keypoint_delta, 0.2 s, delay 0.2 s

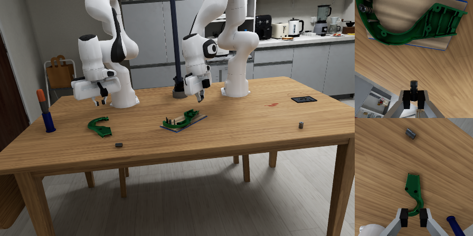R -369 350 1076, 0 100 0, -84 0 -54, 18. L 84 380 1149, 13 99 -10, 55 1 83, 11. Camera 519, -3 38 92, 100 7 0

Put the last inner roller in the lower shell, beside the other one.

R500500500 L434506523531484444537484467
